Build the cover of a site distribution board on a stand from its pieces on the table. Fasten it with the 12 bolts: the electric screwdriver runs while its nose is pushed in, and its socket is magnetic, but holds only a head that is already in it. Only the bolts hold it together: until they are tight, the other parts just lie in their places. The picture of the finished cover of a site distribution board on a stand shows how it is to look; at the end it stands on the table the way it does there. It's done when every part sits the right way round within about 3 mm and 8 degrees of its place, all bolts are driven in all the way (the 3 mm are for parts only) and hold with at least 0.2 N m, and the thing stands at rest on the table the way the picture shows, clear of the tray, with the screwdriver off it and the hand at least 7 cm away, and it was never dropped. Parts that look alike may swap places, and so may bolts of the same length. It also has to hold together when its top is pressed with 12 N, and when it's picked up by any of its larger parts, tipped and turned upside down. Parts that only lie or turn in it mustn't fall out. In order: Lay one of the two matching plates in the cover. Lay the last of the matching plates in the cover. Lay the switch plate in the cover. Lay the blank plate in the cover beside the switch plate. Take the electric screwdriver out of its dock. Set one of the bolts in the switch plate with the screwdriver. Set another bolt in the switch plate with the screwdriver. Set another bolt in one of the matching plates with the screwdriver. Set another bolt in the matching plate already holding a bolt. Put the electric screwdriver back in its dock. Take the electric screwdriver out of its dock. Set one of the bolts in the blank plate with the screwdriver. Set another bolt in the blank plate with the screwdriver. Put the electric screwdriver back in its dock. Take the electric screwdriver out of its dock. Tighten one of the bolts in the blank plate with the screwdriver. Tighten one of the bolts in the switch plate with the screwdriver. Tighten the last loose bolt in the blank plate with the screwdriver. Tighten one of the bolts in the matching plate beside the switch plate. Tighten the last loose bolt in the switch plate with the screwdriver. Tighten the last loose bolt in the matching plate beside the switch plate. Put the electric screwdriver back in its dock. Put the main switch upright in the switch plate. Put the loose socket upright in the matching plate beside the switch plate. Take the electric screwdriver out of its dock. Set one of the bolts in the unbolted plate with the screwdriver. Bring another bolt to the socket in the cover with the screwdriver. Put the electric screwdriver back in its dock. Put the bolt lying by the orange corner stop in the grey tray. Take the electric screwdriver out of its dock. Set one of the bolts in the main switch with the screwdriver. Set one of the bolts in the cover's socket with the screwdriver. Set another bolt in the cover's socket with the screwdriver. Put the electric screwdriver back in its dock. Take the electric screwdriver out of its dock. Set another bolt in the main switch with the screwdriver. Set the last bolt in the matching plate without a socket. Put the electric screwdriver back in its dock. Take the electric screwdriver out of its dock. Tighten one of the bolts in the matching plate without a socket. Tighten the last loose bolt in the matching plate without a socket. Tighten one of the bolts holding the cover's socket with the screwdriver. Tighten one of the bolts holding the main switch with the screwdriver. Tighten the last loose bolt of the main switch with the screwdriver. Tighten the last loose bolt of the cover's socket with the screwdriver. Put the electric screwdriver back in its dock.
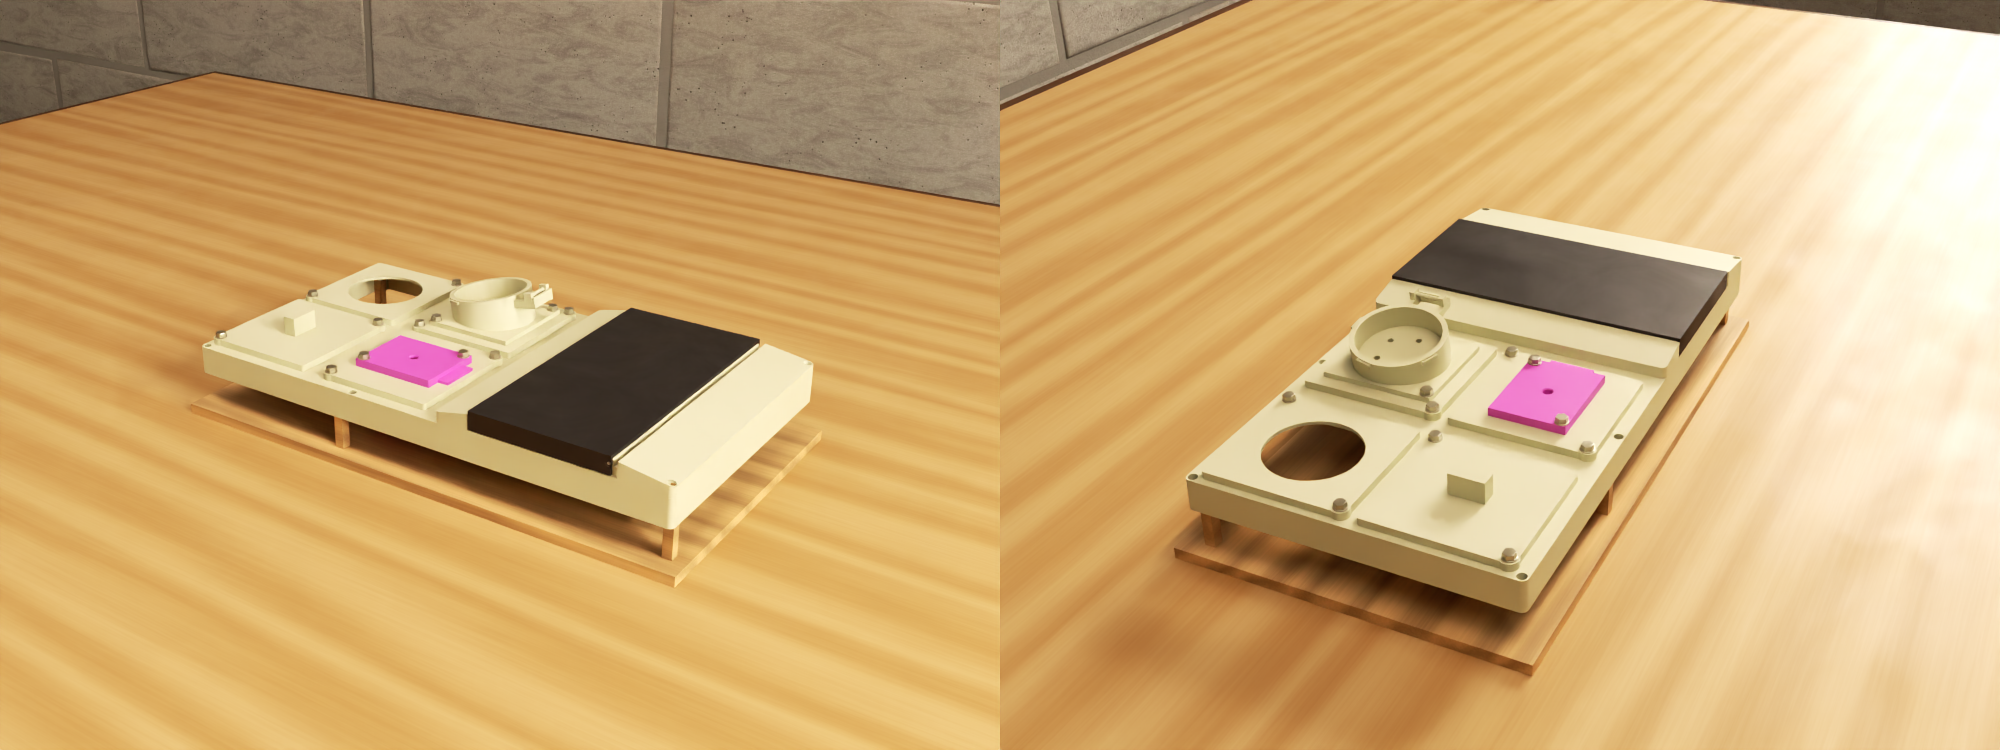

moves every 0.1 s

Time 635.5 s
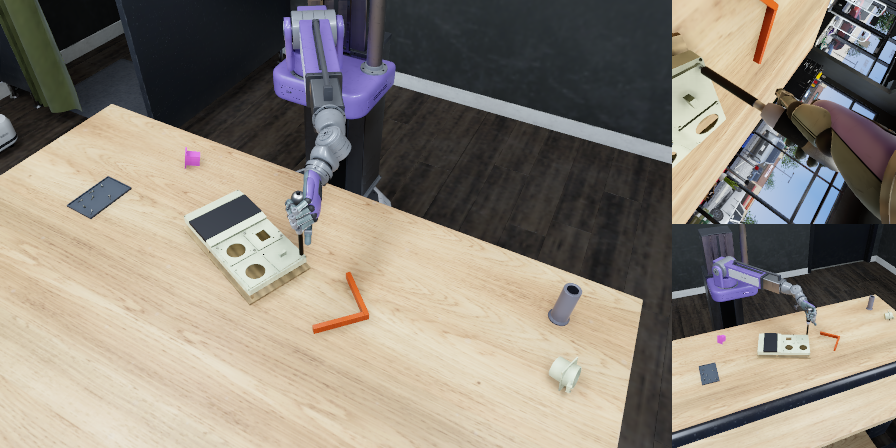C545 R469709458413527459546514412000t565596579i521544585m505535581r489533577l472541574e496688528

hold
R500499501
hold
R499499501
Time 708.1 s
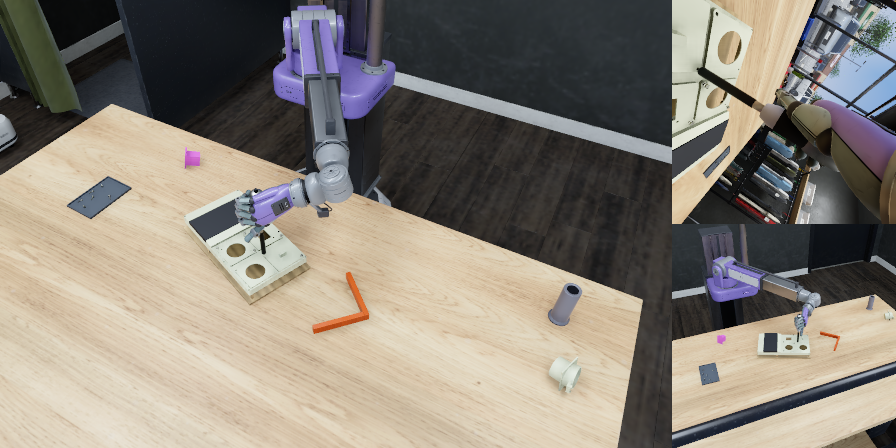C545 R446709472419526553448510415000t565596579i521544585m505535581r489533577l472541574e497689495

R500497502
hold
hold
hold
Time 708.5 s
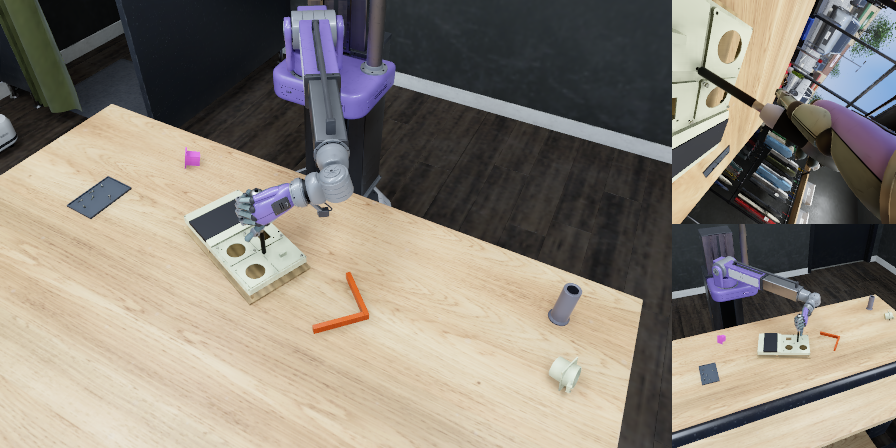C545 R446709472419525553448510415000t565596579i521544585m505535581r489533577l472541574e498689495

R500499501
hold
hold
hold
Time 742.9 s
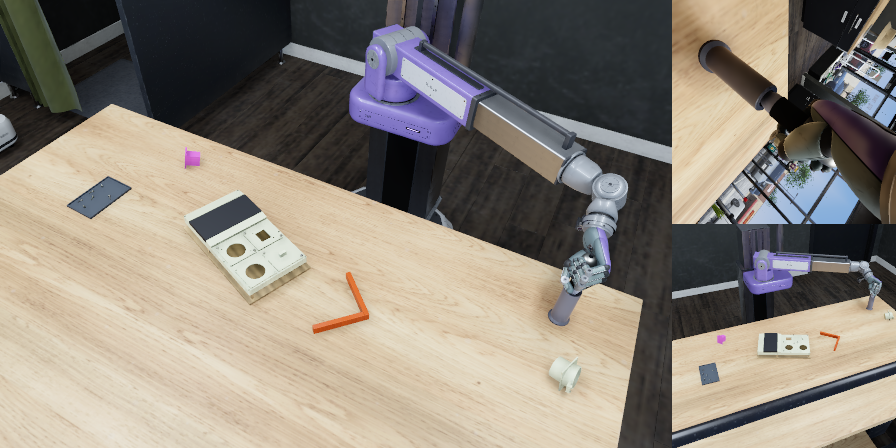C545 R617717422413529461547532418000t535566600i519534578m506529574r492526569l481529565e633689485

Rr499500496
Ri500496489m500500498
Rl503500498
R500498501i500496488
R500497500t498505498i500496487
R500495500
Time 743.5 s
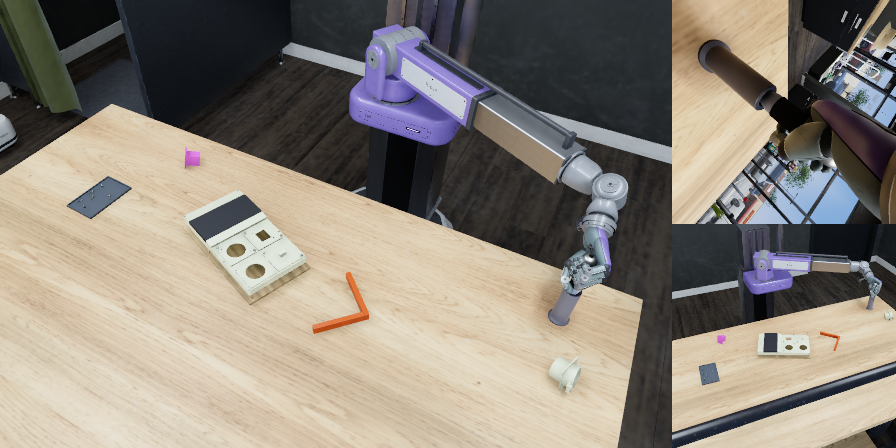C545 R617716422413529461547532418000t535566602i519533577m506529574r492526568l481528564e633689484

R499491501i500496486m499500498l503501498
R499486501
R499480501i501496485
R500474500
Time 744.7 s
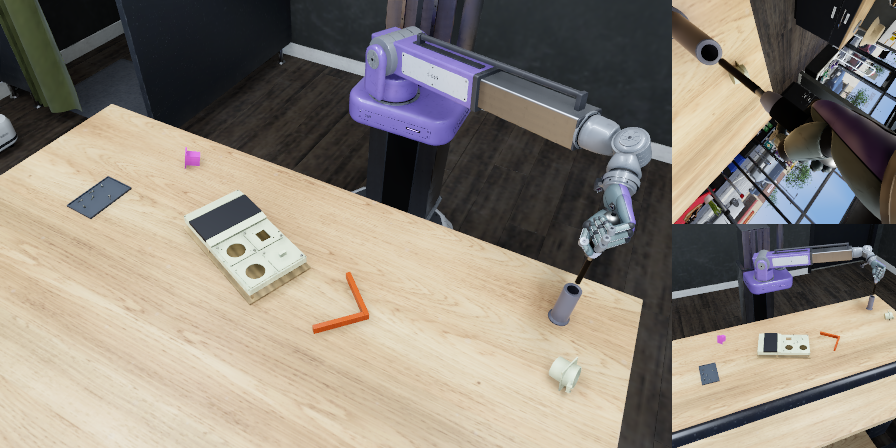C545 R617687422413529461547532418000t534566601i519532576m506529574r492526568l481529564e633663484

R499493500i500496481l503501499
hold
Rt498505498r499500497
Ri501497480
hold
Rm499501499
Ri501497479
hold
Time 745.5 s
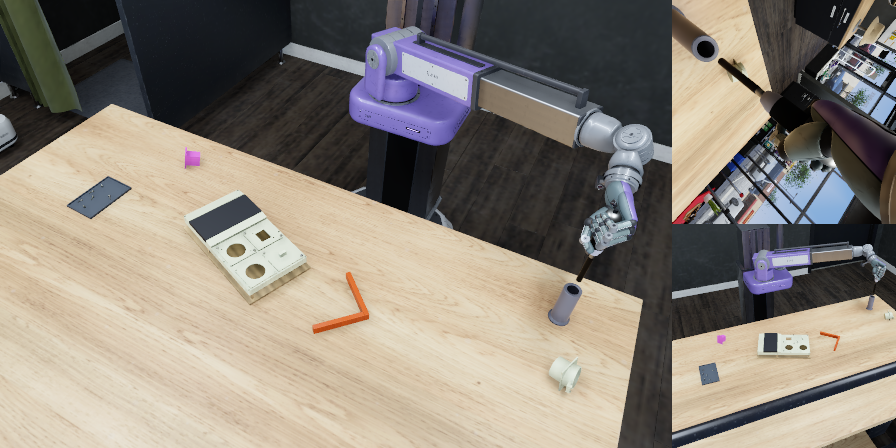C545 R617685422413529461547532418000t534565601i519532575m505529574r492526568l481529564e633662484

Rt498505496
Ri501497478
hold
Rt498505497m501499499
Ri500498478l503501499
hold
Ri500498477
hold
Rr499499497
hold
Ri501499477
Rt498505498
Rr500500499
hold
Rr500501500
hold
hold
hold
hold
Rt498505496m499500500
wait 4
Rm501500499
hold
Rt498504498
hold
hold
hold
Rt498504498
hold
hold
R499497501t498504498
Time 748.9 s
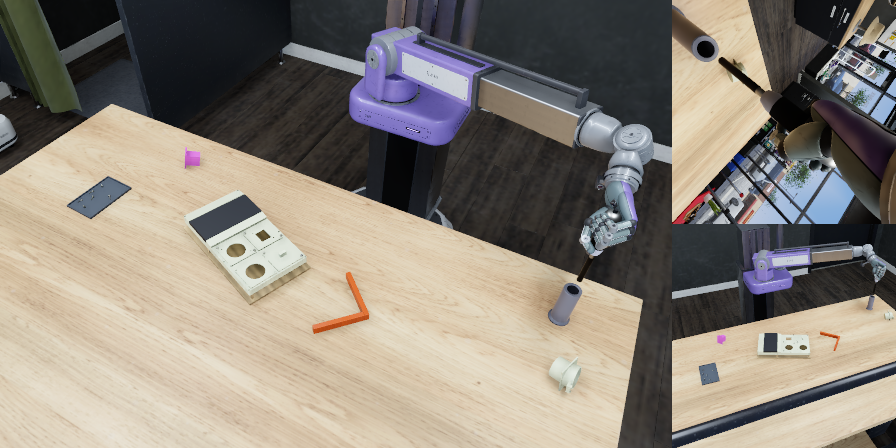C545 R617685422413529461547532418000t535565601i519532575m506529574r492526569l481529565e633662484

R495495501l503501498
R488493500501501499500
R479493499501503498500
R468494498502504498500
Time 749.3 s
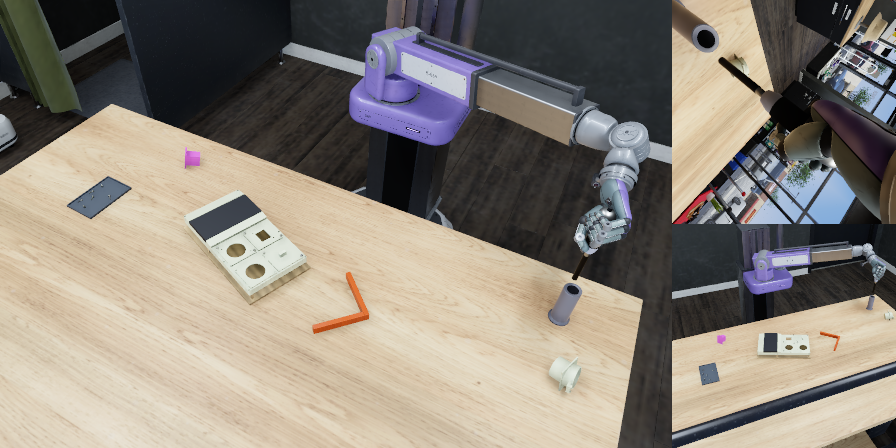C545 R612683422412530463546532417000t535565602i519532575m506529574r492526569l482529565e629660483

R459496498502505499500t499504498
R451497497502506499500
R447498497502507499500
R447498498502508499500
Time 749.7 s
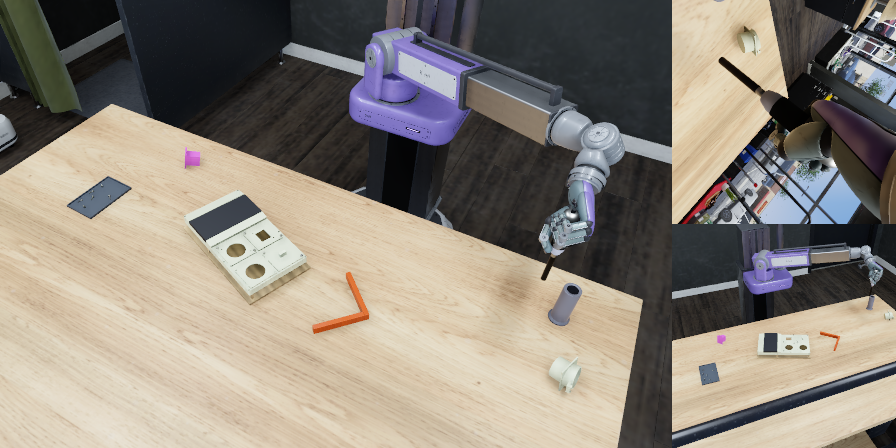C545 R592683421410532471539534415000t535565602i519532575m506529574r492526569l482529565e614658480

R447499499502508499500m499500499
R446499501502508499500i500499477
R445499503502508499500
R447498505502508499500
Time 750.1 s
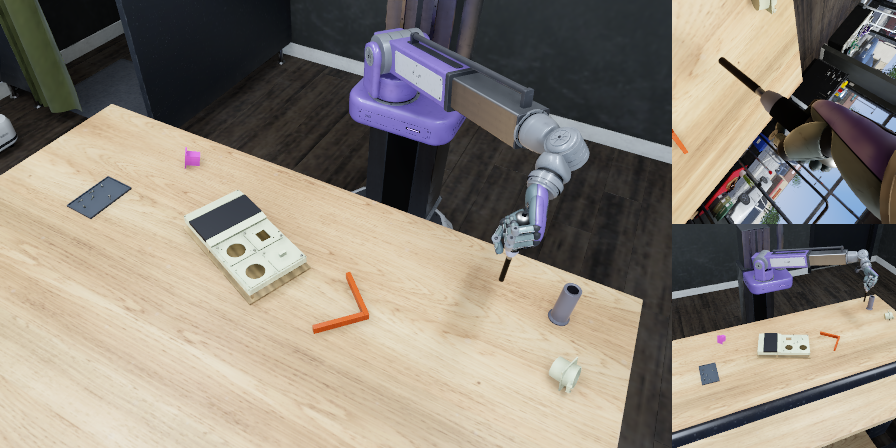C545 R569683421407534483529536412000t535565602i519532575m505529574r492527569l482529565e597658476

R449498507502508498500
R450498509501508498500m501500499
R450498511501508499500
R450498510502508499500
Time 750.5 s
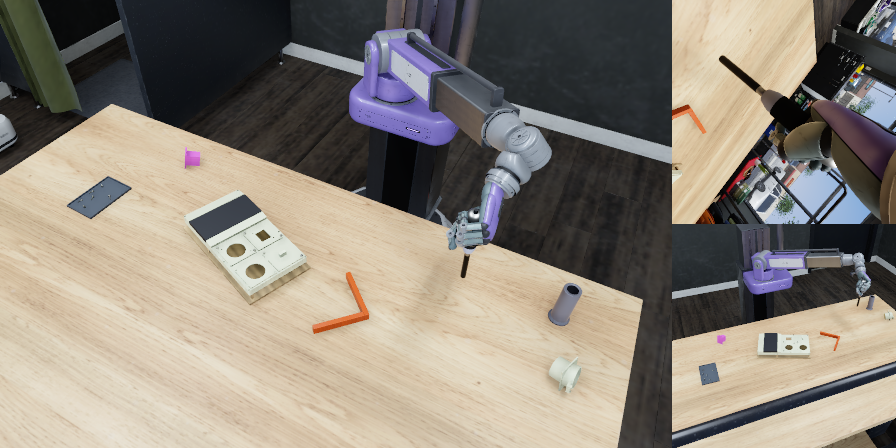C545 R547683424407536495519538410000t535565602i519531574m505529574r492527570l482529565e581657475

R449498510502508498500
R450500512502508498500
R451501515502508499500t499505497
R452502517501508499500
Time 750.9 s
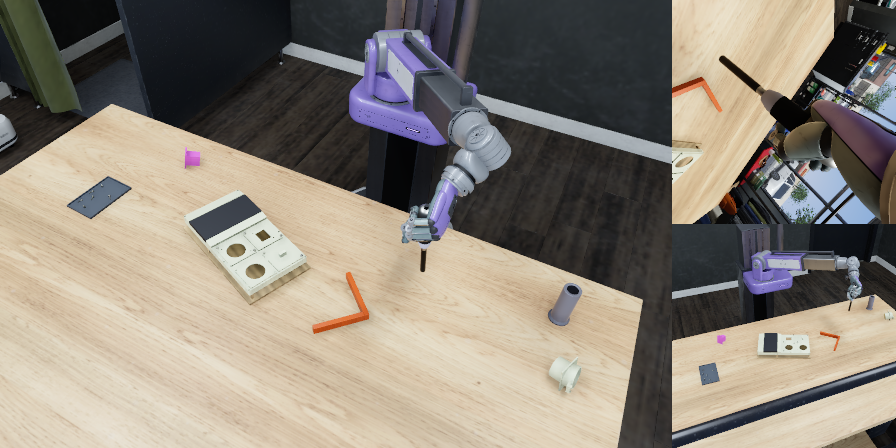C545 R526684430407537507510540409000t536565602i519531574m506529574r492527570l482529565e565656475

R452503519501508498500l503500497
R453504520502508498500
R454506520502507498500i500500479
R456508521501507498500
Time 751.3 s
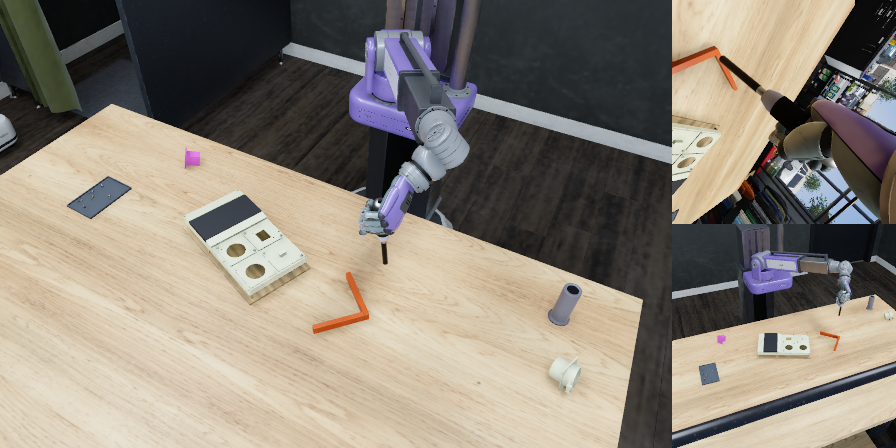C545 R506686438410539518500542409000t536565602i519531574m506529574r492527569l482529564e549657478

R457510523501508498500
R459512525501508498500
R459514525501508498500m500501500
R459514526501508498500
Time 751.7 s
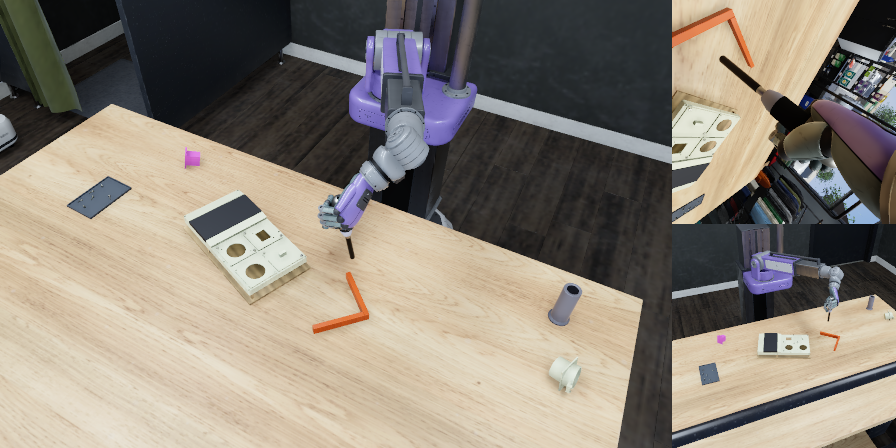C545 R488692448413541529491544411000t536565602i519531574m506529574r492527569l482529564e534662482

R461513524501507498500
R464512522501506499500m500499500
R468512519501505499500t498505496
R475510514
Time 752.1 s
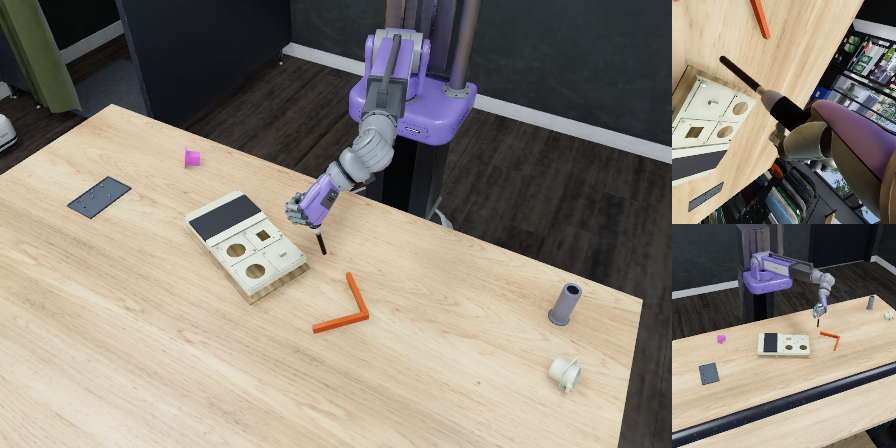C545 R472699457417541537483546413000t536565601i519531574m506529574r492527569l482529564e521666487

R483507508500501499500
R490505505
R497503502t498504498
Ri501500480l502501498
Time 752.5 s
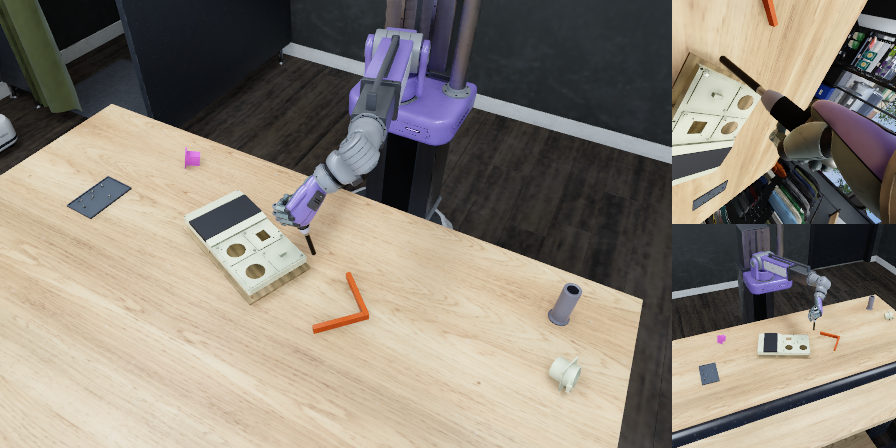C545 R467702460417541538483546413000t536566600i519531574m506529574r492527569l482529564e517669488

R500498501
hold
Rt499504499
Rm500500499l503501497
Ri500500480
hold
Rt498504497
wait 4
Rl503500497
Ri500500481
hold
R498499502
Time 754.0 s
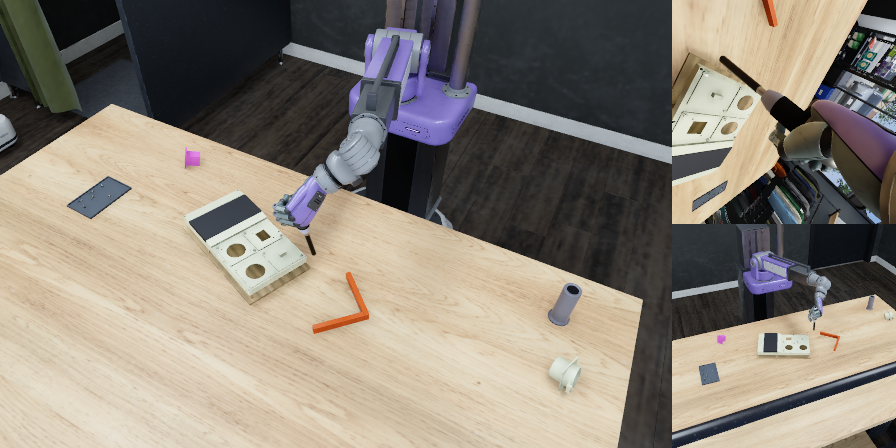C545 R467702459417541538483546413000t536565601i519531574m506529574r492527570l482529564e517669488

R495499505
R489499509
R483501513499500499500
R480504514
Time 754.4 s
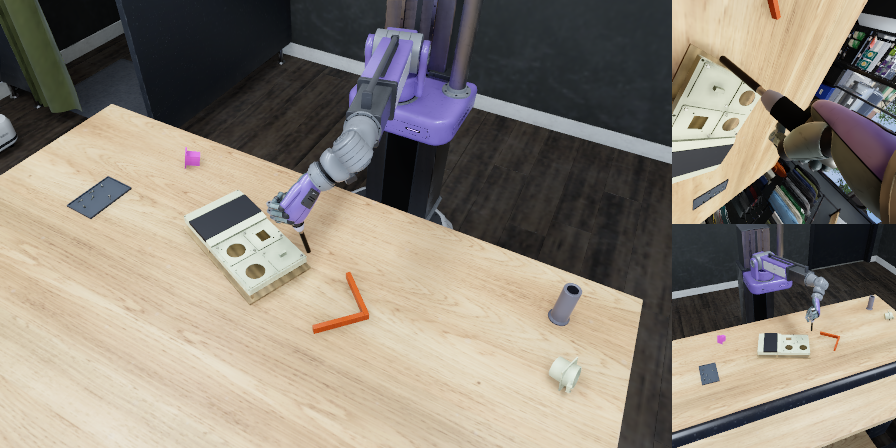C545 R463702462418542538483546413000t536565601i519531574m506529574r492527570l482529564e513669491

R484509511
R490512507
R497511503
R499507501
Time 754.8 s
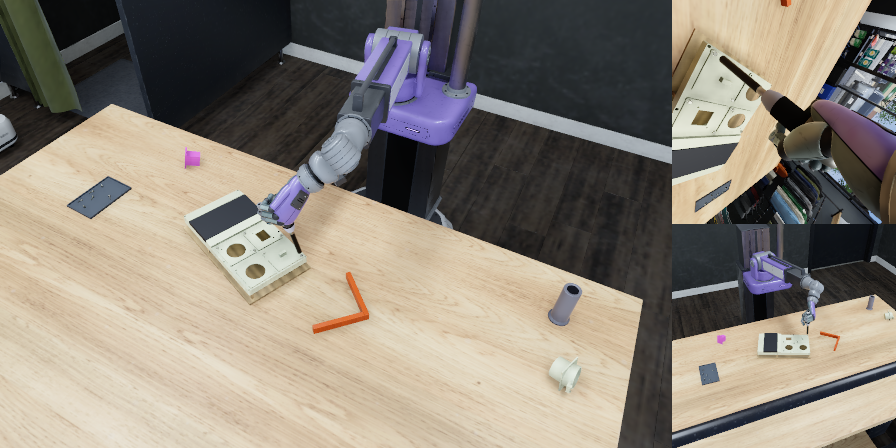C545 R458707465418542538483546413000t536565601i519531574m506529574r492527570l482529564e509673494

R500502501
hold
hold
Ri501500482
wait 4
Ri500501482l502501498
hold
hold
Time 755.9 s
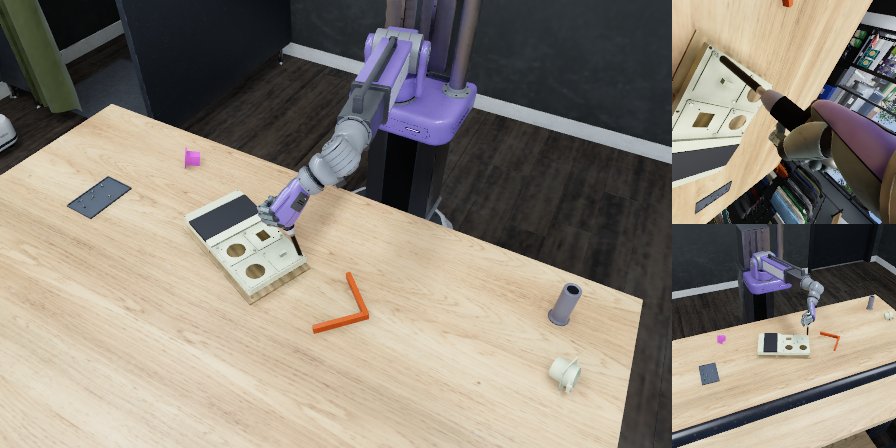C545 R458708465418542538483546413000t536565601i519531574m506529574r492527570l482529565e509674494

R500499501500500500500
R501500500501500501500
R502501499502500501500
R501501499
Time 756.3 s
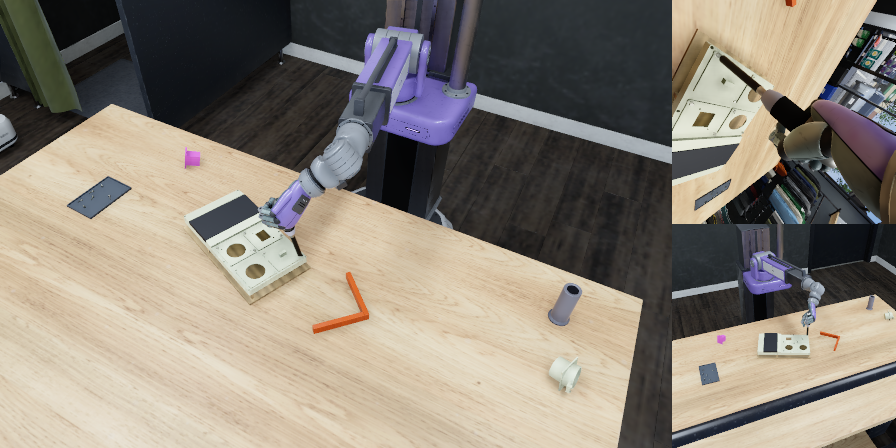C545 R459709465417540539482547414000t536565601i519531574m506529574r492527570l482529565e510675493

R500501500
R500501501
R500500502l503500497
R500500502
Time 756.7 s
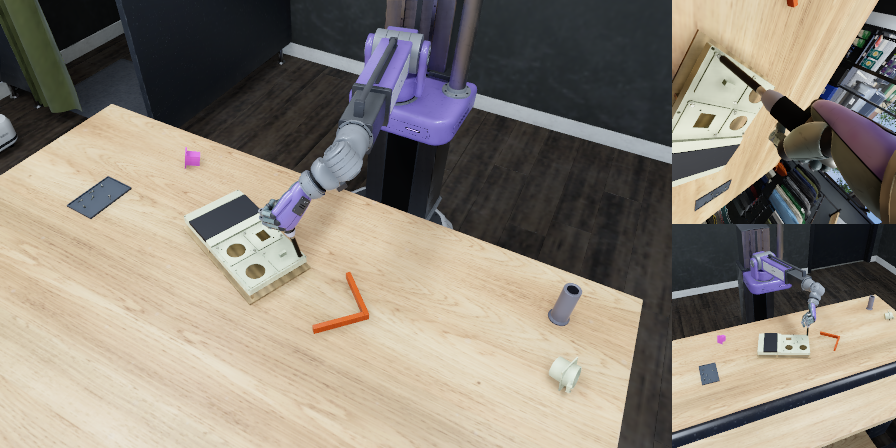C545 R459709465417540539482547414000t536565601i519531574m506529574r492527570l482529564e510676493

R499500501t498504498
hold
hold
Rm500501499
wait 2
R500499501
hold
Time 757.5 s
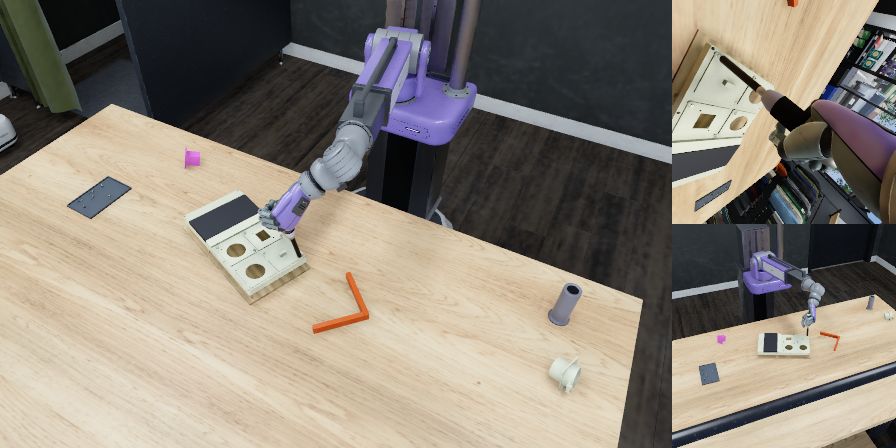C545 R459710465417540539482547414000t536565601i519531574m506530574r492527570l482529564e510676492

R500500501m500499500
hold
hold
hold
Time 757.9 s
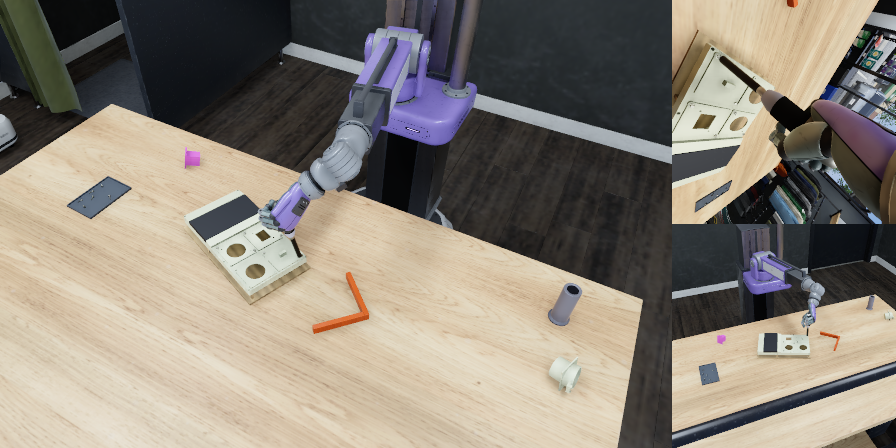C545 R459710464417540539482547414000t536565601i519531574m505529574r492527570l482529564e510676492

hold
R500500502
R501500503
Ri501501483
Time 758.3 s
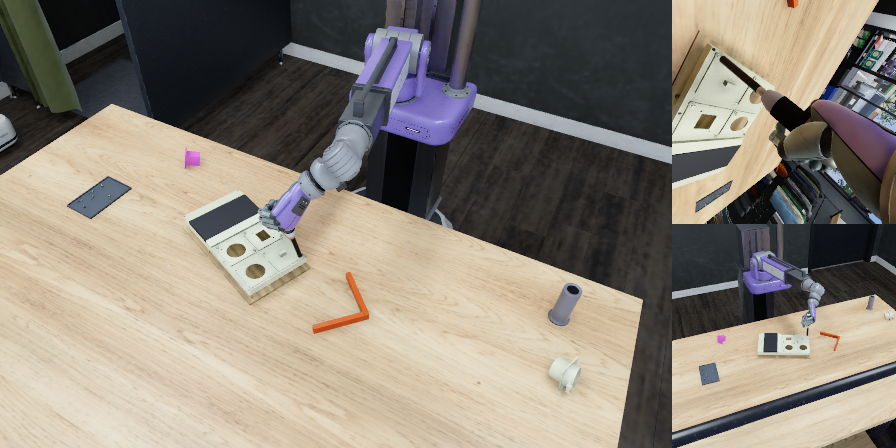C545 R459710465417541539483547414000t536565601i519531574m505529574r492527570l482529564e510676493

R501500502
R502500502
R502500502l502501497
R502500502
